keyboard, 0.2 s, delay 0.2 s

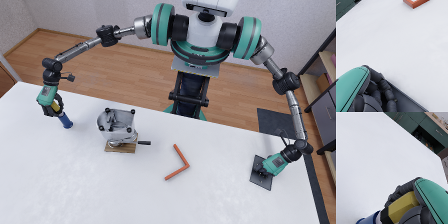R -494 725 530, 1 100 -2, -34 -1 -94, 27, tips 15 24 124, 24 66 125, 6 65 125, -10 43 56, -22 42 51. L 492 853 323, -11 98 15, 82 0 58, 0, tips 18 -41 105, 20 -54 107, 7 -45 63, -10 -43 56, -22 -42 51. Base. Camera 851, 4 80 60, 100 -5 0

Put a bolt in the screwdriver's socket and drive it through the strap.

R> a1 r29 x15 L> a10 r22 w1 i2 j2 thumb 0 -2 0 index 0 2 -1 middle 0 0 2 ring 0 0 2 little 1 1 0
